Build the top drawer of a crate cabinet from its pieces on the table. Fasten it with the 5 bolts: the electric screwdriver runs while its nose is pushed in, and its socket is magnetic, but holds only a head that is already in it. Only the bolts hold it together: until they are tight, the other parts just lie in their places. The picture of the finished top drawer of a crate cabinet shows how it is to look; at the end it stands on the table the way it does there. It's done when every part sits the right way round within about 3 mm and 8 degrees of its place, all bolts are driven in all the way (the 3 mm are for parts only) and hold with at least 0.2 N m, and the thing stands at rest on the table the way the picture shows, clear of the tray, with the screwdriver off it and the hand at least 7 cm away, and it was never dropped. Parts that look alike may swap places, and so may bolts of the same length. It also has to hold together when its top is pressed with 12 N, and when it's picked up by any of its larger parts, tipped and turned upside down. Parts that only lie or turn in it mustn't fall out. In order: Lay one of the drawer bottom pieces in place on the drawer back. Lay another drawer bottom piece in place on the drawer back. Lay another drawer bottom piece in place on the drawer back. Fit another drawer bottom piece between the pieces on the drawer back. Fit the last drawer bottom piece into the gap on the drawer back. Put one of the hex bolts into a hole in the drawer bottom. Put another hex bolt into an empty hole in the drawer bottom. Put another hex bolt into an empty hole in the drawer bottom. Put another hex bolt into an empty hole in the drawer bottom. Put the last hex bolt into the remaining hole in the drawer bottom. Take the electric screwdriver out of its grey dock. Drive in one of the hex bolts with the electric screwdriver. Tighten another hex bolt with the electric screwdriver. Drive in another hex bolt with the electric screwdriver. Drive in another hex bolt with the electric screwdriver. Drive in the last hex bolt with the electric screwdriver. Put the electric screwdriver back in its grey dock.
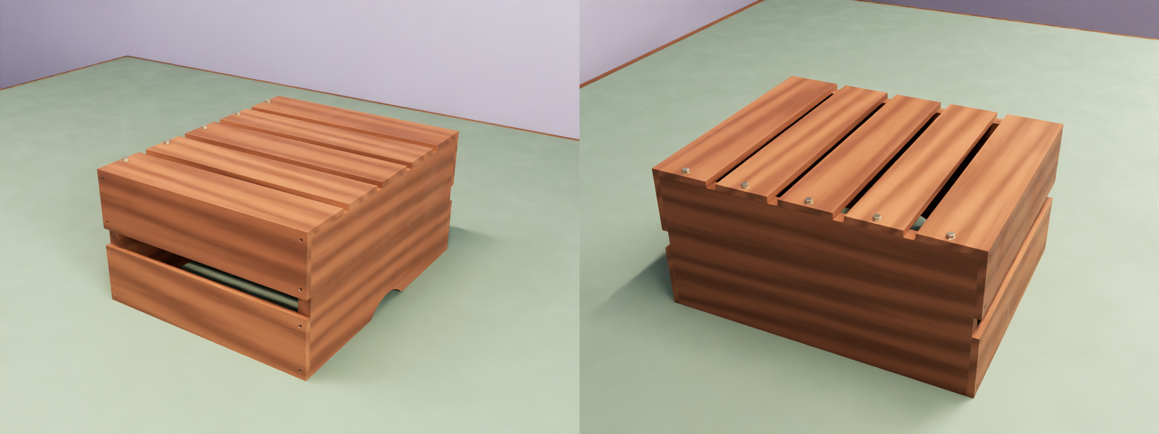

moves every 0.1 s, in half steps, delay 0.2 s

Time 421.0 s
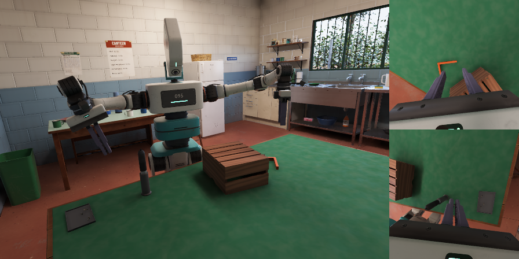C514 R415568446529595514417532454006e368531500 L607572529500600501482501402053e598524600

R597456520496482482500
R600456520496480482500
R602460521496480482500
R603464522494482481500
R602468524496482479500
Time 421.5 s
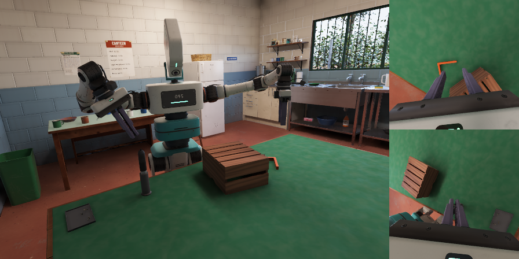C514 R441555451541590518433543439006e378526496 L607571528500600501482501402053e598524600

R601470525496482479500
R601474528494484481500
R601478528492484481500
R602480527491484478500
R604482528491484478500
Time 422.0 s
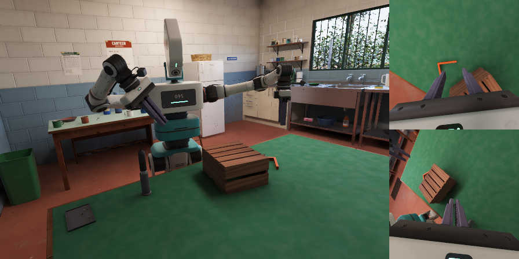C514 R469546458552582522453549427006e390525492 L607572528500600501482501402053e598524600

R603486532493484480500
R602488534491484478500
R602490534488484479500
R602496534488484479500e545508496
R602500537490486477500
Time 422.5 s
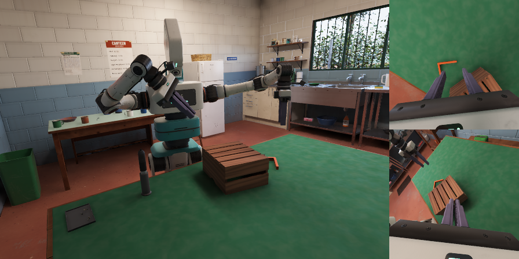C514 R498541466563573525475550417006e403527489 L607572529500600501482501402053e598524600

R601504538490486477500
R600510537488486479500
R598514539487488478500
R597518540487488478500
R594522541485488476500
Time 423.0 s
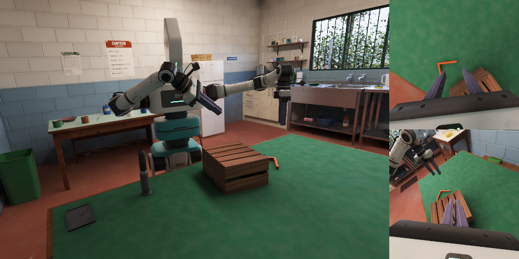C514 R526542476573563528497544410006e417531489 L607572529500600501482501402053e598524600

R590530540485488476500
R586540542485490476500
R582546544485490476500
R575554546485490476500
R568564546487492478500
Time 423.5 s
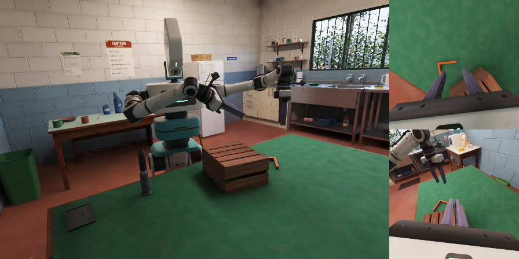C514 R551549488582550529516530406006e430541492 L607572529500600501482501402053e598524600

R558572546486492479500
R548578546486492479500
R535586544487494480500
R526594539488496483500
R515596534489496484500
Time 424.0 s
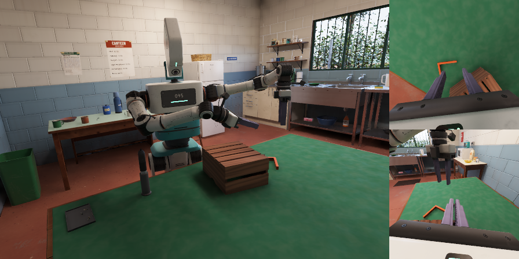C514 R569567501588536531529512405006e439558498 L607572529500600501482501402053e598524600

R507594528491496488500
R500574517495498494500
R500548507
R500526500
hold
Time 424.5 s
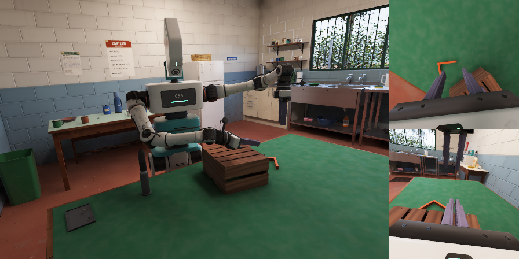C514 R572591509591528531533500406006e439577508 L607572528500600501482501402053e598524600

hold
hold
hold
hold
hold
R500500500498500499500
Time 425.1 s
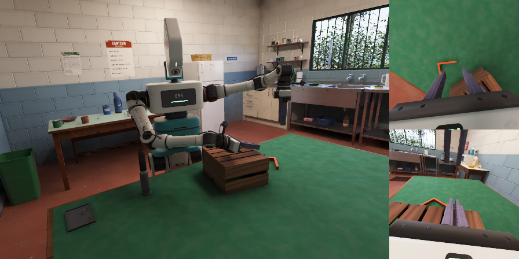C514 R572595509591528531533500406006e439578509 L607572529500600501482501402053e598524600

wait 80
R498502499
R498504499
R498506499
R498506499
hold
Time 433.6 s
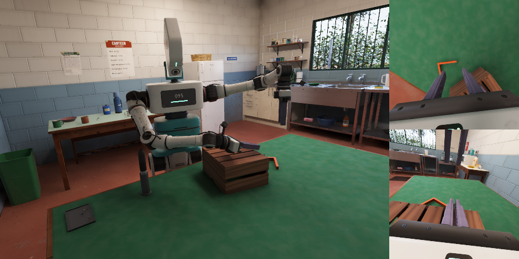C514 R572595509591528531533499406006e439578509 L607572529500600501482501402053e598524600

R500504500
hold
R500504500
hold
R500504500
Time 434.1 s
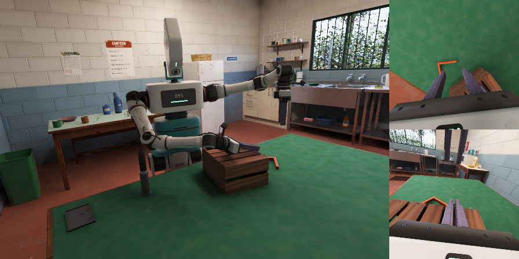C514 R572596509591528531533499406006e439579509 L607572529500600501482501402053e598524600

hold
R500506500
hold
hold
hold
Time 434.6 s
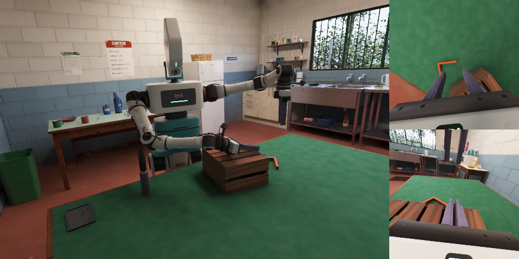C514 R572597509591527531533499406006e439579510 L607571529500600501482501402053e598524600

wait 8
R503506500
R504506498
R504504501
R500502503
hold
R498500503
R496500502
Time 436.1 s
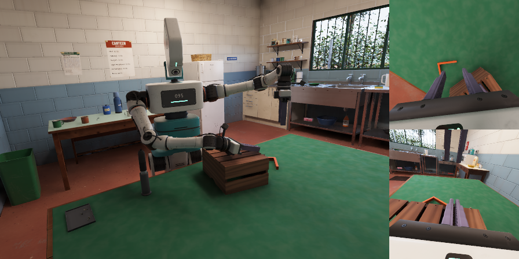C514 R573597509591528531533499406006e439579510 L607572528500600501482501402053e598524600

R494500501
R496500499
R497500498
R498500496
R499500494
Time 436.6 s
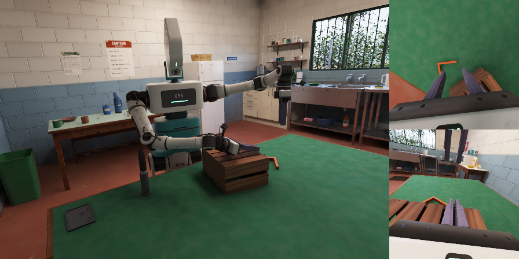C514 R572597509591527531532499405006e439580510 L607572529499600501482501402053e598524600

R502500497
hold
R500500500
R497502500
hold
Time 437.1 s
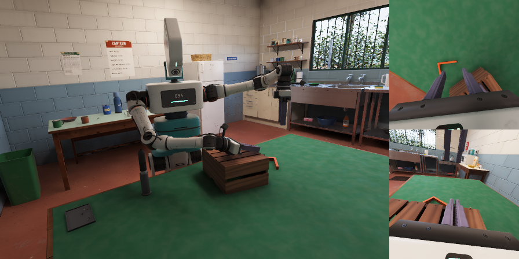C514 R572597508591528532533499406006e440579510 L607571529500600501482501402053e598524600

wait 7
R500500500
hold
hold
hold
hold
R500502500
R500504500
hold
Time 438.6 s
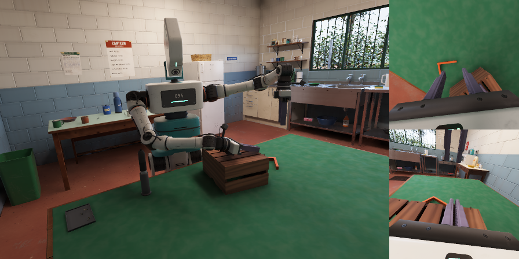C514 R572598509591528531533499406006e439579510 L607572529500600501482501402053e598524600

R500500500500500500515
R500500500500500500508
hold
hold
hold
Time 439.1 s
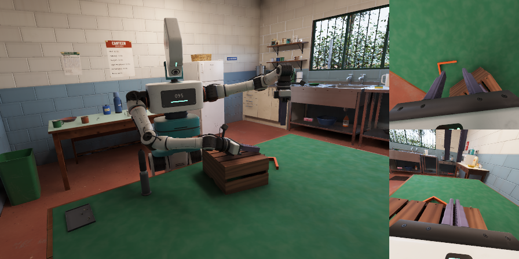C514 R572598509591528531533499406014e439580510 L607572529500600501482501402053e598524600

hold
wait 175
R500482500502500501500
R501458496502500501505
R494440475503502510500
R483434450506504519503
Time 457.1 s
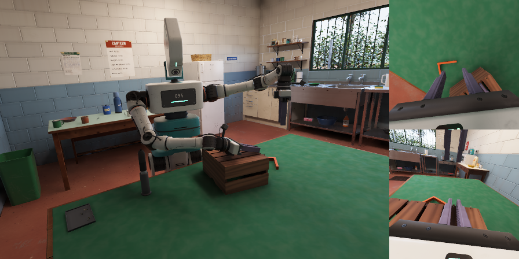C514 R572597508591528531533500406014e439579509 L607572528500600501482501402053e598524600

R464440438508504523500
R445454434509506524500
R428466436508506526500
R419476442508506526500
R414482445509506524500
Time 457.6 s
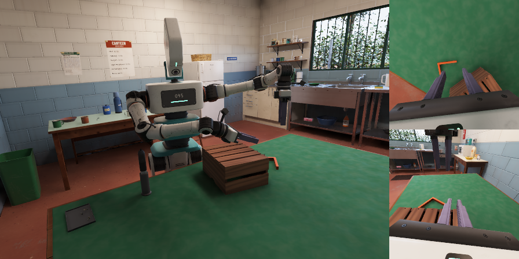C514 R565581496586540530528510405017e436563499 L607572529500600501482501402053e598524600

R410488447508506523503
R406492449506506522500
R406496452506508522504
R405500454506508522500
R404504455504506521500
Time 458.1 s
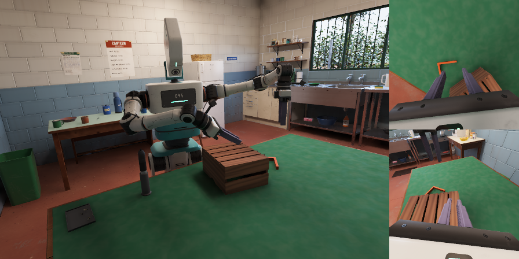C514 R541576480577557528518522404018e421552492 L607572529499600501482501402053e598524600

R401506456504506521500
R401508459504508521500
R402508461504510521500
R400510463504508521505
R399510462503508520500
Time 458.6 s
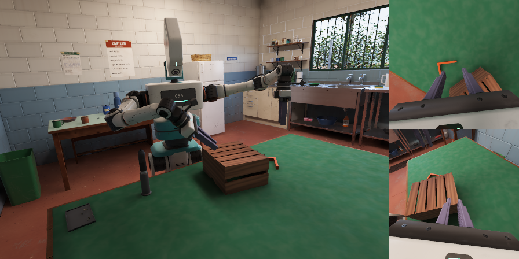C514 R514577468567570525505529404021e407547489 L607572528499600501482501402053e598524600

R399514462503510520503
R399514465503510520500
R399512465503508520504
R398514466503508520500
R398518469501510518500
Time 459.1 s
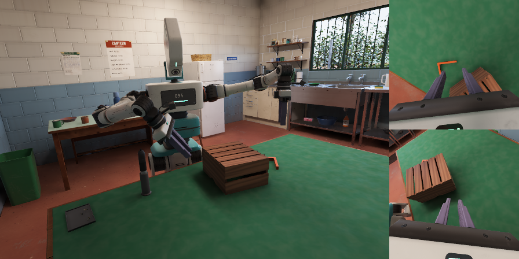C514 R486580458556580521491531406024e393543490 L607572529499600501482501402053e598524600

R398520469501512518500
R398522469501510518500
R397524471501510518500
R396524472501512518500
R398524473498512519500
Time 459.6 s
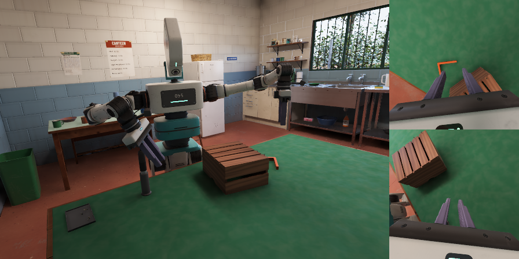C514 R458585449543588518477530408025e383540493 L607571529499600501482501402053e598524600

R399526475498510519500
R397530478498512519500
R397532478498512519500
R397534481500512517500
R399536482498512519500
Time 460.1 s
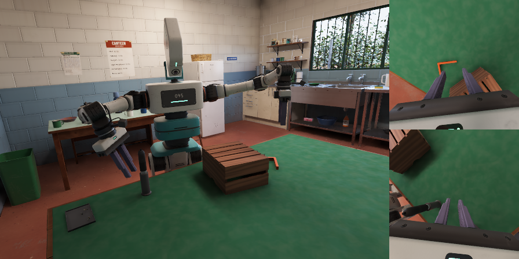C514 R430592442529595514462525411025e374540497 L607572528499600501482501402053e598524600

R400540487497512520500
R403542490497512518500
R404548495497514518500
R406554499496514519500
R414560505496514519500
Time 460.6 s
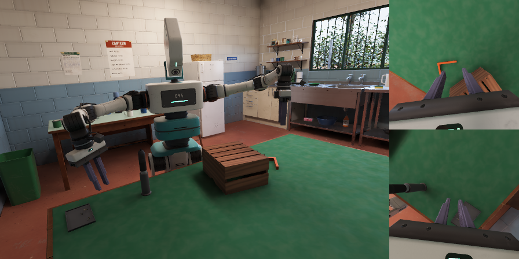C514 R402602437515598510449516416025e367541501 L607572529499600501482501402053e598524600

R422566514494514518500
R438572519494512515500
R456576519496508512500
R478566513498504506500
R491546506
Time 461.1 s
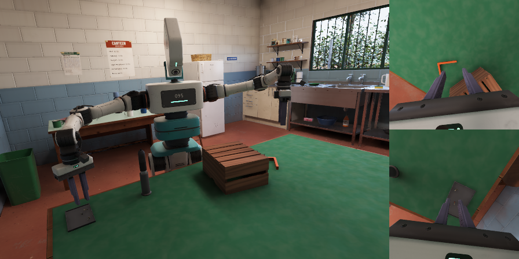C514 R380620440499600504436503423025e358545508 L607571529499600501482501402053e598524600

R499524502
hold
R501502498
hold
R500500500
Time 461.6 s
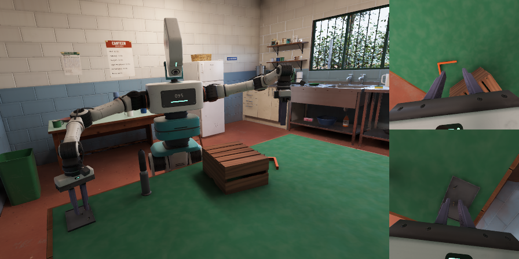C514 R377631442497600503435500424025e357548509 L607572529500600501482501402053e598524600

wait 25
R500502500500500500495
R500506500
R500510500500500500489e502496497
R500514500
R500512500499500502494
R500512500
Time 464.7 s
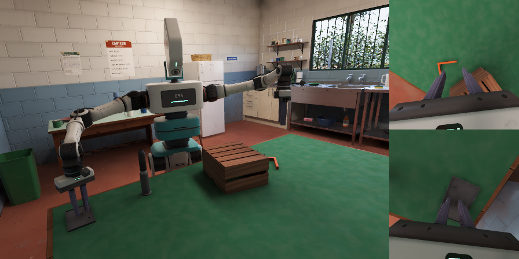C514 R377632442497600504435501424019e358548509 L607571529500600501482501402053e598524600

R500510500
R500508500
hold
R500502500
R500502500500500500487
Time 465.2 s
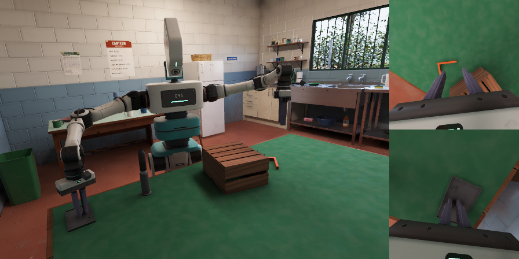C514 R377635442496600503435500424013e358548508 L607572529500600501482501402053e598524600

hold
hold
hold
hold
hold
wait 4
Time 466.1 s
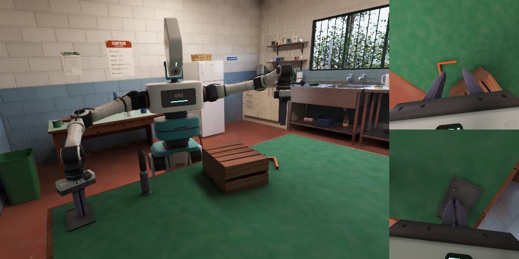C514 R377635442496600503435500424006e358548508 L607572529500600501482501402053e598524600

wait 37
R500492500
R500468500
R505440504501498498500
R514414511506494495500
R524400518509488492500
R538400526512484491500
R548406533513482490500
